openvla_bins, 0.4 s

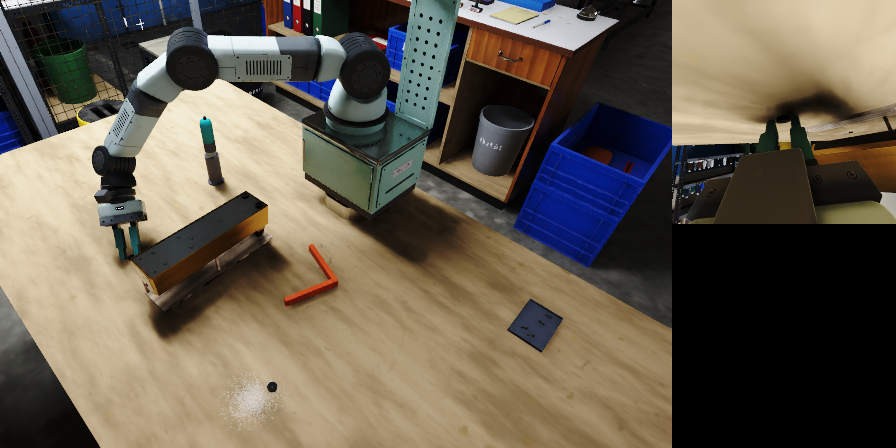R -489 70 1020, 17 99 0, 96 -17 23, 20. Camera 790, 4 -73 -68

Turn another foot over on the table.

128 127 127 128 128 128 39
